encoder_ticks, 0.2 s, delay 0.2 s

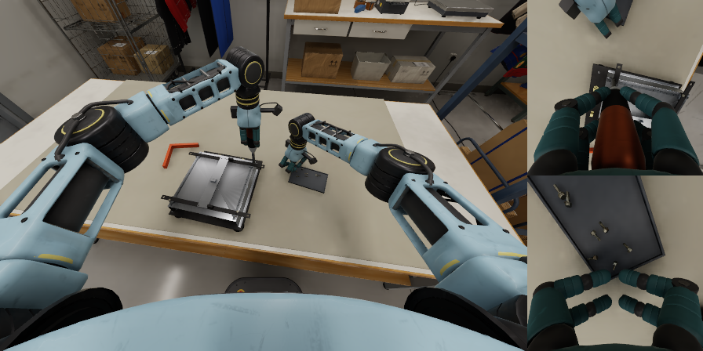R joints 70 13 -88 47 77 -75 -97, 584 -125 13, 0 0 -100, -67 74 0, 8, tips 19 -12 109, 19 12 109, -19 12 109, -19 -12 109. L joints 86 13 -80 67 85 -96 53, 544 39 206, -2 -1 -100, -100 0 2, 11, tips 19 14 130, 19 -13 130, -19 -5 129, -19 5 129. Torso joints 682. Base. Head 0 55. Camera 126 0 611, 57 0 -82, 0 -100 0
2846,2195,1051,2579,2926,1193,945,8,19,-12,109,19,12,109,-19,12,109,-19,-12,109,3028,2191,1133,2808,3010,952,2657,11,19,14,130,19,-13,130,-19,-5,129,-19,5,129,682,0,0,2048,2048,2675

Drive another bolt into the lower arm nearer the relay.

2846,2194,1051,2577,2926,1192,944,8,19,-12,109,19,12,109,-19,12,109,-19,-12,109,3025,2187,1130,2802,3009,954,2655,0,16,-3,122,29,13,116,-9,25,106,-18,-29,100,682,0,0,2048,2047,2675
